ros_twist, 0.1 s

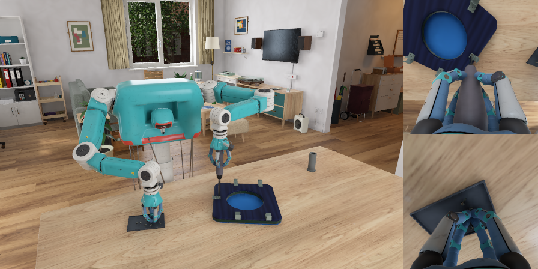R 460 -119 16, 0 0 -100, 98 20 0, 1, tips 0 -7 124, 8 0 124, 0 7 124, -8 0 124. L 412 191 196, -1 -1 -100, 82 -57 -1, 22, tips 0 17 122, 18 0 122, 0 -18 122, -17 0 122. Base. Camera 1446 -210 703, -91 28 -32, 30 95 -2

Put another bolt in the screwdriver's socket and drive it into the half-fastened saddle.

right_twist: {linear: {x: 0.000, y: 0.000, z: 0.000}, angular: {x: 0.00, y: 0.00, z: 0.00}}
right_gripper: {position: 0.000}
right_thumb: {thumb_x: 0.000, thumb_y: 0.027, thumb_z: -0.036}
right_index: {index_x: -0.044, index_y: 0.000, index_z: -0.057}
right_middle: {middle_x: 0.000, middle_y: -0.070, middle_z: -0.051}
right_ring: {ring_x: 0.053, ring_y: 0.000, ring_z: -0.056}
left_twist: {linear: {x: 0.000, y: 0.000, z: 0.000}, angular: {x: 0.00, y: 0.00, z: 0.00}}
left_gripper: {position: 0.007}
left_thumb: {thumb_x: 0.000, thumb_y: 0.000, thumb_z: 0.000}
left_index: {index_x: 0.000, index_y: 0.000, index_z: 0.000}
left_middle: {middle_x: 0.000, middle_y: 0.000, middle_z: 0.000}
left_ring: {ring_x: 0.000, ring_y: 0.000, ring_z: 0.000}
cmd_vel: {linear: {x: 0.000, y: 0.000}, angular: {z: 0.00}}
